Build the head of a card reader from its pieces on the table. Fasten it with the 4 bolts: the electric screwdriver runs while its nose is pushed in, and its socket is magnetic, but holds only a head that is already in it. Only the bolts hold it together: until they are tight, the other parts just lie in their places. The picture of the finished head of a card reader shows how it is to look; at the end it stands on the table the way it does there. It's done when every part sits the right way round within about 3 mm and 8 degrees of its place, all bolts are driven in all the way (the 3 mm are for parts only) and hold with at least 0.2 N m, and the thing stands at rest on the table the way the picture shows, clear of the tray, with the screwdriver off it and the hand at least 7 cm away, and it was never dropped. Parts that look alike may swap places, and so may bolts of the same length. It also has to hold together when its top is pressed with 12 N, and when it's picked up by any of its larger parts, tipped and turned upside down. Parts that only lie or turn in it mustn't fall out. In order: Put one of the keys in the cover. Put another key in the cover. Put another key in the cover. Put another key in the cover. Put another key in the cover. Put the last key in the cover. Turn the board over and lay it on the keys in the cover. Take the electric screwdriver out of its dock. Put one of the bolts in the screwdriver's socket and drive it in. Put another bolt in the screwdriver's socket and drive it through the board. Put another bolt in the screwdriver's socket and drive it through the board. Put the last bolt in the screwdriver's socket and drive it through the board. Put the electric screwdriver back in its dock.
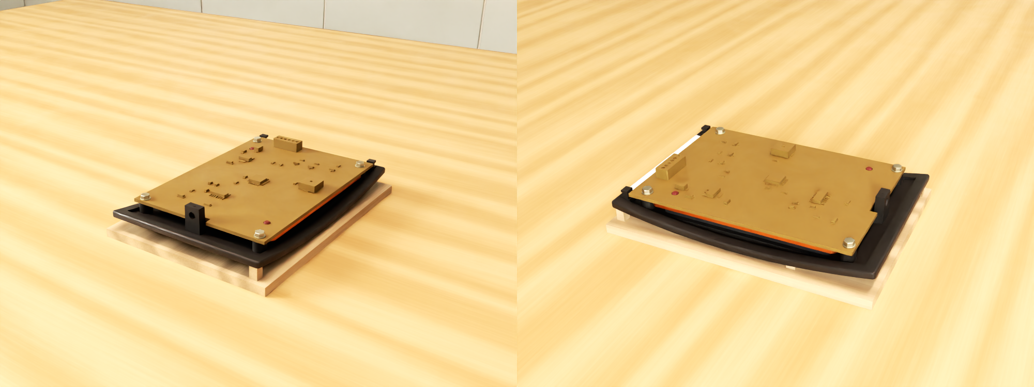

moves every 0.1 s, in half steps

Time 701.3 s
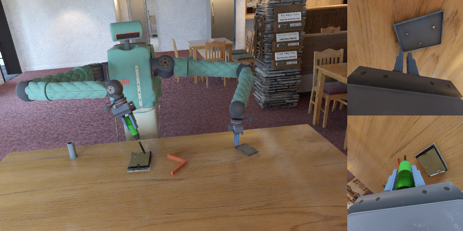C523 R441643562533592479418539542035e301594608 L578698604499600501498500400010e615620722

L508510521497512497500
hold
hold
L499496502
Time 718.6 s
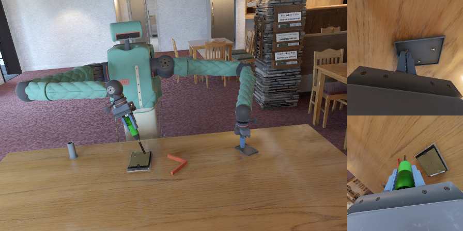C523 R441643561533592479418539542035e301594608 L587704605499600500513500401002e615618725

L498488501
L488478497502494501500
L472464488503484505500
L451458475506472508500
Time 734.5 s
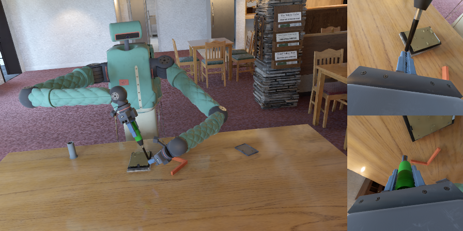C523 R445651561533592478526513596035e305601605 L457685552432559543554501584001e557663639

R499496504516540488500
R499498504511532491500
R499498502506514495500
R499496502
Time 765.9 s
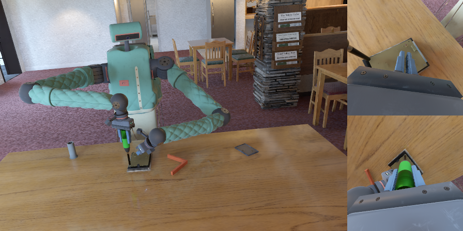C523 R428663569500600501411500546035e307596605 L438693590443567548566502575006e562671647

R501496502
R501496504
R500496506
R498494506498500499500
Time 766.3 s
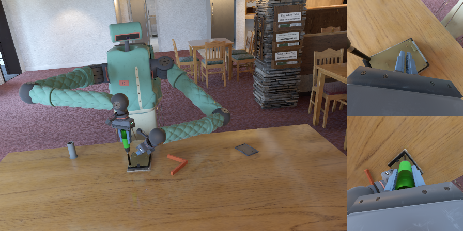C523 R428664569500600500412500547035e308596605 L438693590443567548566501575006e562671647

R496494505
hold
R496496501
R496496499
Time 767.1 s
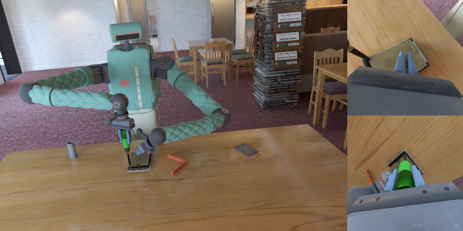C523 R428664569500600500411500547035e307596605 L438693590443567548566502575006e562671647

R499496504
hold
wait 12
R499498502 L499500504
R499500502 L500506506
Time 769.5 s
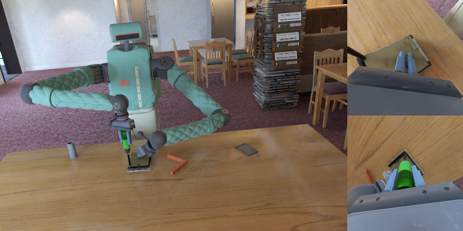C523 R428665569500600500411500546035e307597605 L439697591443567548566502575006e563672649

R498508501
hold
L499502502501500498500
hold
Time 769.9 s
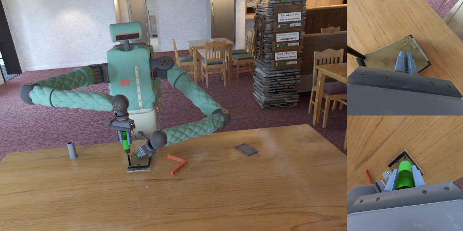C523 R428665569500600500411500546035e308597605 L439697591443567548566501575006e563672649

L498502501
hold
R497506503
hold
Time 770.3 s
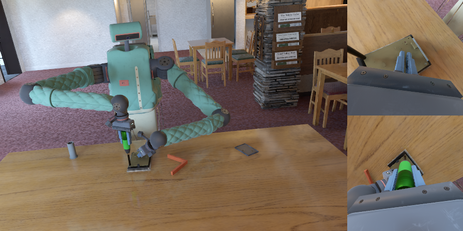C523 R428665569500600500411500546035e307597605 L439697591443567548566501575006e563672649

R498508501
hold
hold
hold
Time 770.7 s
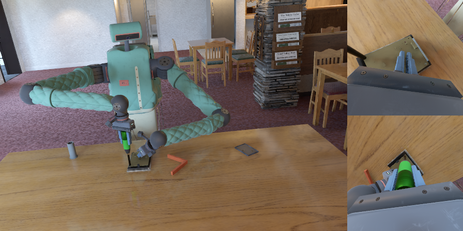C523 R428666569500600500411500546035e308597605 L439697591443567548566501575006e563672649

R498508501
hold
R497508503
hold
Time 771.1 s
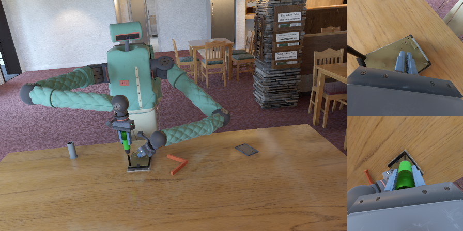C523 R428666569500600500411500546035e307597605 L439697591443567548566501575006e563672649

hold
R496508501
hold
hold
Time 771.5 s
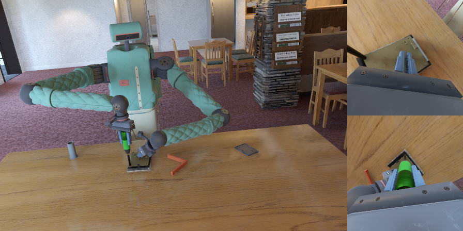C523 R428666569501600500411501546035e307598605 L439697591443567548566501575006e563672649

hold
hold
hold
hold
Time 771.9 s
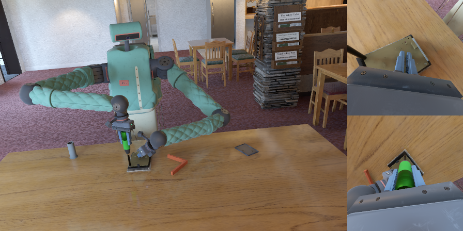C523 R428666569501600500411501546035e307598605 L439697591443567548566501575006e563672649

hold
hold
hold
hold
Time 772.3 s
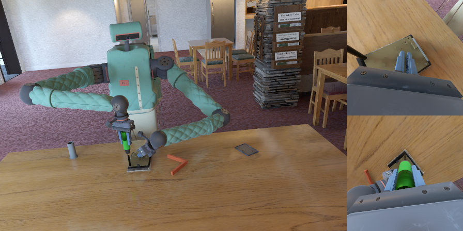C523 R428666569501600500411501546035e307598605 L439697591444567548566501575006e563672649

hold
hold
hold
hold
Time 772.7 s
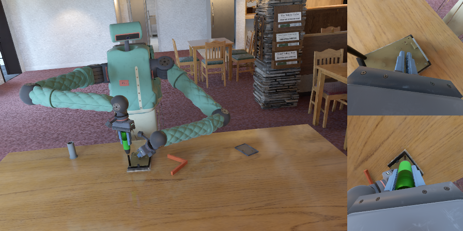C523 R428666569501600500411501546035e307598605 L439697591443567548566501575006e563672649

hold
hold
hold
hold
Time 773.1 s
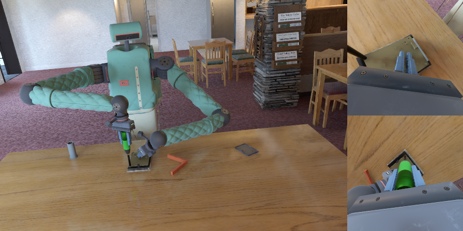C523 R428666569501600500411501546035e307598605 L439697591444567548566501575006e563672649

hold
hold
hold
hold
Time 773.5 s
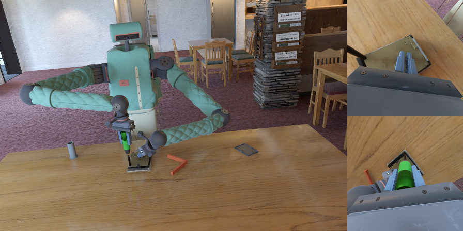C523 R428666569501600500411501546035e307598605 L439697591444567548566501575006e563672649

hold
hold
hold
hold
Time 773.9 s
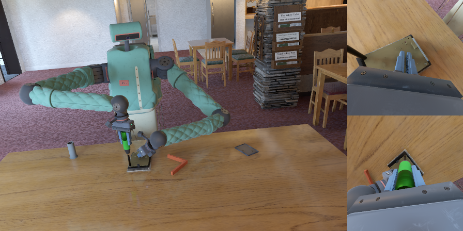C523 R428666569501600500411501546035e307598605 L439697591444567548566501575006e563672649

hold
hold
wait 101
R498504501
R498500501
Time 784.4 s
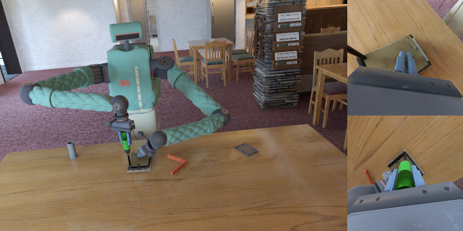C523 R428666569501600500411501546035e307598605 L439697591444567548566501575006e563672649

R498492501
R498482501
R498476501
R499470502
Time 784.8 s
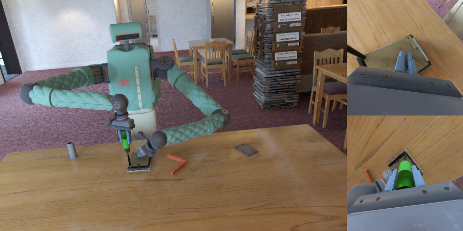C523 R428663569500600500411500547035e307596605 L439697591443567548566501575006e563672649

R494472498e502490501 L499500502
R487476488499500496500 L502496501
R478470468494502492500 L510486501498502499500
R467460451491502487500 L521472506494504500500
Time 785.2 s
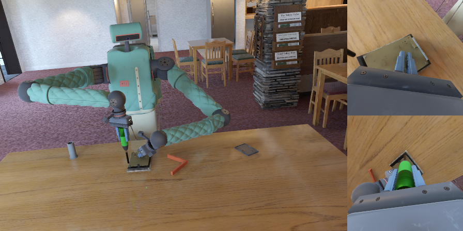C523 R426658566503600498412503547035e304594606 L440696590444567548566501575006e563672649

R470452439490500485500 L539464524489508501500
R481448436491500483500 L556462544484512499500
R506450443488500484500 L573464549479516500500
R530454455488500484500e517500491 L585468544477520499504
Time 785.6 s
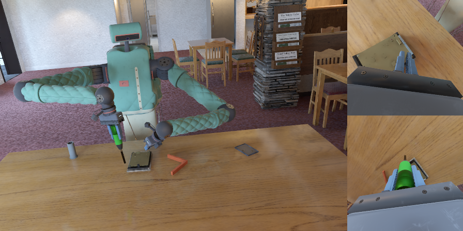C523 R422649552515598491413517546035e299594609 L451689598448573545572510569006e574666656

R552460480488500484500 L594476536477520499500
R563470512489500482500 L596482527477520499500
R563484540489500482500 L598486521479520500500
R556490558490500485500 L597486516480522498500
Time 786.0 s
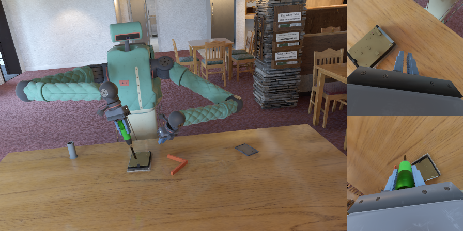C523 R435643553527595483416532544035e302594607 L472685604454580539581520555010e588658669

R543496559491500487500 L603488512478522498500
R526498545495500490500 L607492506478522496500
R511498526 L610496503480522496500
R503498511499498498500 L608494503482524497500
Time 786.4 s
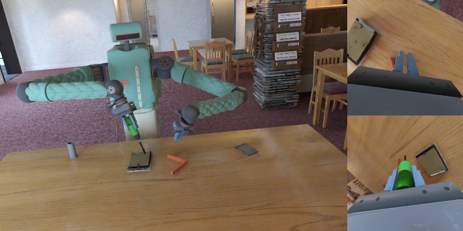C523 R442643562533592479419539543035e302595607 L495684605461586532589526537010e598649682

Re507502498 L608496501480524496500
L605496498481522494500e530460546
L607496498481524494500
L603496497481524494500
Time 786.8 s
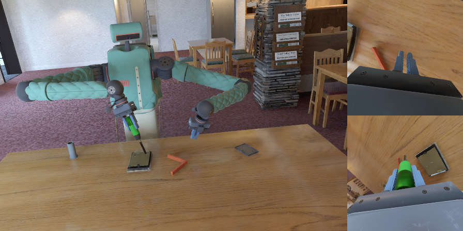C523 R442643562533592479418540542035e302594607 L519683605469591526595528517010e606639695

L601502497483524493500
L603500489483524493500
L605502485483524493500
L603504484484524491500
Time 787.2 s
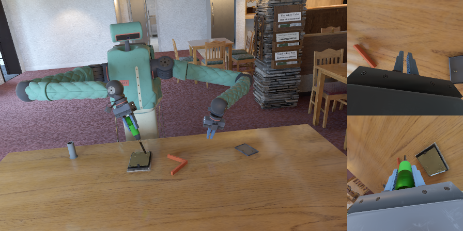C523 R442643562533592479418539542035e302594607 L541684602477595519597524496010e611632705

L601508482484526491500
L600510480486526492500
L599512477486524492500
L602516472484524489500
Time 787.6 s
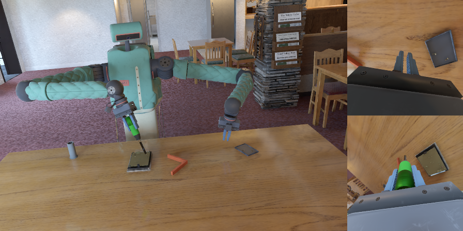C523 R442643562533592479418539542035e302594608 L564687598485598512595517475010e612628711

L594520465486526490500
L586524463486526490500
L578532456486526490500e493516475
L564534452489524488500
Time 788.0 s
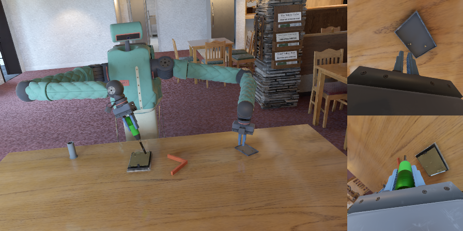C523 R442643562533592479418539542035e302594608 L583694590493600504590508456010e612628711

L547530453491520489500
L524522468493512494500
L512510481495506496500
L502500494497502497500
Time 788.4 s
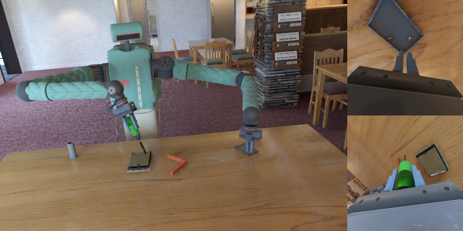C523 R442644562533592479418539542035e302594608 L591699582498600500585501447010e611631707

hold
hold
L498498501
hold
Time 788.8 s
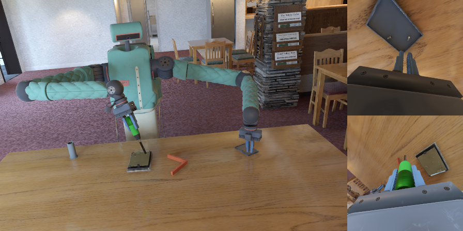C523 R442643562533592479418539542035e302594608 L591699582499600499585500447010e611631707

hold
hold
hold
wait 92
L502496507
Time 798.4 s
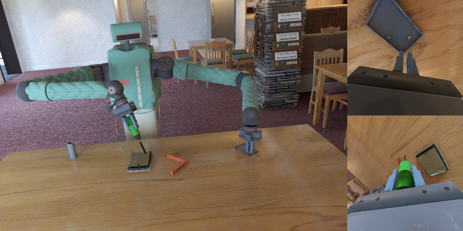C523 R442643562533592479418539542035e302594608 L591699582499600499585500447010e611631707

L506498514
L513500525
L519502535500502500500
L520504537
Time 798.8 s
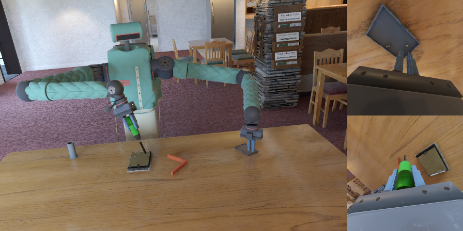C523 R442643562533592479418539542035e302594608 L595700587499600499584500446010e612629711

L517506534
L510504522
L505502512
L501500504
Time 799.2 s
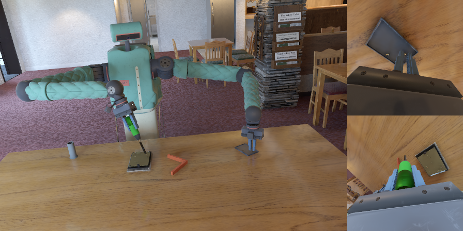C523 R442643562533592479418539542035e302594608 L597702591499600499584500446010e613626715

hold
hold
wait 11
L499498502
hold
